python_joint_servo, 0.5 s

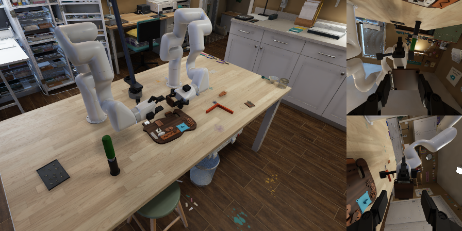R joints 6 11 -7 145 89 92 124, 406 -89 193, 0 100 0, 18 0 98, 67. L joints 9 15 7 140 104 82 33, 420 -11 189, 0 -100 0, 99 0 -17, 55. Camera 1099 -631 826, -57 53 -63, 66 75 2
right.servo_j([0.110, 0.196, -0.130, 2.533, 1.562, 1.599, 2.159])
right.gripper.move(0.067)
left.servo_j([0.162, 0.269, 0.122, 2.441, 1.814, 1.425, 0.581])
left.gripper.move(0.055)

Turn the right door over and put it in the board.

right.servo_j([0.159, 0.196, -0.081, 2.530, 1.647, 1.543, 2.162])
left.gripper.move(0.044)
